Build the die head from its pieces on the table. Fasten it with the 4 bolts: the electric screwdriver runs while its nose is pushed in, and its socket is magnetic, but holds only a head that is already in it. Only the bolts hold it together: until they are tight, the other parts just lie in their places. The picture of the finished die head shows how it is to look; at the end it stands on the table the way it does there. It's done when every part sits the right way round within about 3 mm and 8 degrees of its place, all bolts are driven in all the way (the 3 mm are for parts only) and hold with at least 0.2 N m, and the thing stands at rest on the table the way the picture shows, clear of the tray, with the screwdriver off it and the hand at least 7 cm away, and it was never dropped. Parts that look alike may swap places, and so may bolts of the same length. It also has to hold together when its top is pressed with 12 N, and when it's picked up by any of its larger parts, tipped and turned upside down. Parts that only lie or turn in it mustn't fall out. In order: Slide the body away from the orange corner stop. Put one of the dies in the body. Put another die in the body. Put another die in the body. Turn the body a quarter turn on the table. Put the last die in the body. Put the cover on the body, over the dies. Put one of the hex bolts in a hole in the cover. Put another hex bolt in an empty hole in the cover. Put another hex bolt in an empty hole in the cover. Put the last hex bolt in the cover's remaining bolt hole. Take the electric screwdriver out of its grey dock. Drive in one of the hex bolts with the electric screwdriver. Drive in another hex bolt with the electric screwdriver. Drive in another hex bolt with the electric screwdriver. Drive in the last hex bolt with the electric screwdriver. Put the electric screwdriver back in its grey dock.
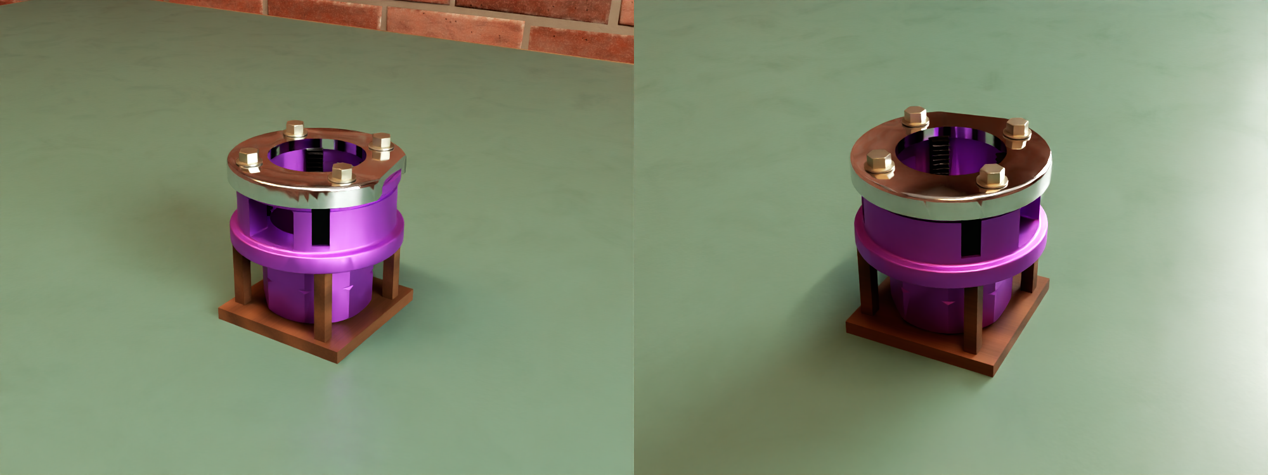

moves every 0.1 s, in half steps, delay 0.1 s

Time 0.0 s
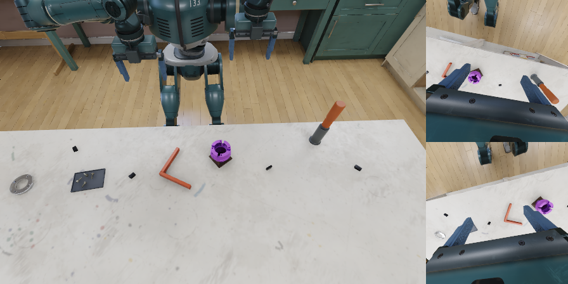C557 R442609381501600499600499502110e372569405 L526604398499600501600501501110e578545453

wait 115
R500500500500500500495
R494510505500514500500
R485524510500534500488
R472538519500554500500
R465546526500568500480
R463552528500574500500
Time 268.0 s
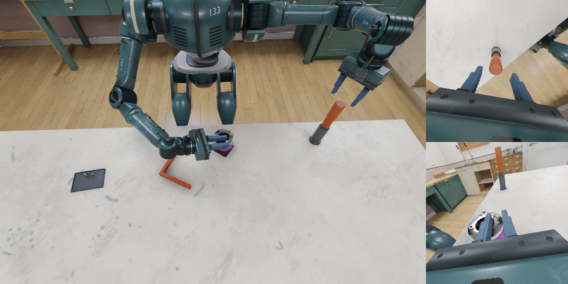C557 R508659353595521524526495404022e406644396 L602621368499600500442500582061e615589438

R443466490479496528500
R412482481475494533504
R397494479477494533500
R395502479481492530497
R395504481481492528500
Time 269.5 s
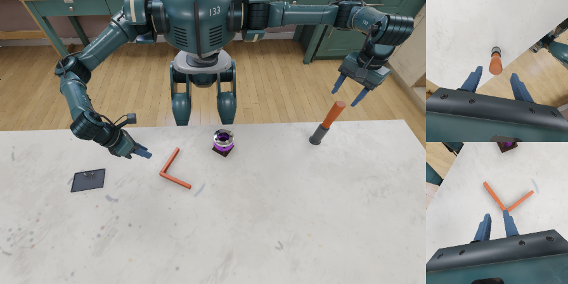C557 R435655338545589511564477427024e374613398 L602621368499600500442500582061e615589438

R394504483478464524500
R395500481480462524500
R393502479484462524500
R395508479486462524500
R402518482488464523500
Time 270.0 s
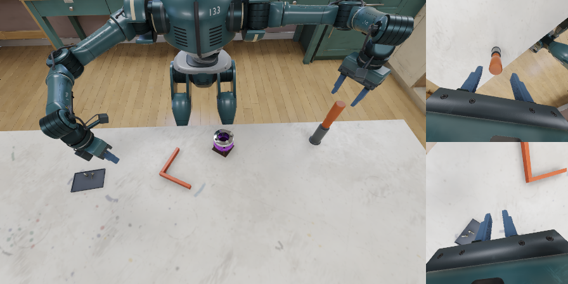C557 R403656332519598504591484461023e368607401 L602621368499600500442500582061e615589438

R412534483490468521500
R426546486492476517500
R442550488495482513500
R459546492497488508500
R473538495499492506500
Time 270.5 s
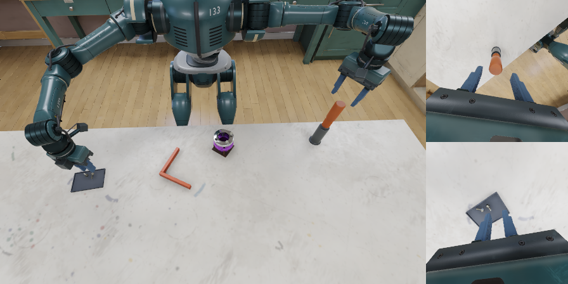C557 R383665329503600500599497483023e368609402 L602621368499600500442500582061e615589438

R483524496498494504500
R494512497
hold
hold
hold
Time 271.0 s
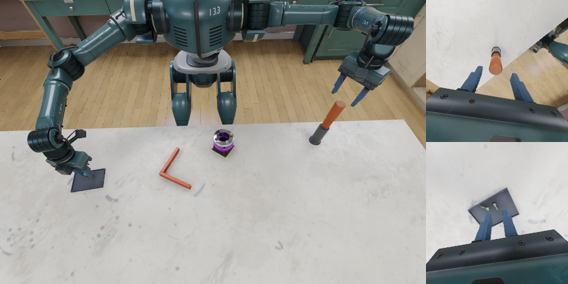C557 R379671328500600499599499488023e368610402 L602621368499600500442500582061e615589438

hold
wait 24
R500500504500498500497
R498506516500490500500
R497512528500482500496
R499514532500478500500
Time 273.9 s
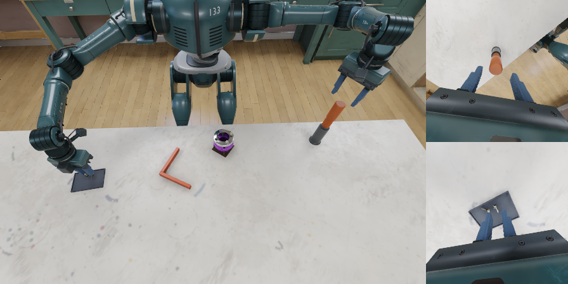C557 R379672330500600499600500493017e367610404 L602621368499600500442500582061e615589438

R501516528500480500500
R500520518500488500500
R497522508500494500500
R498518502
R500512500
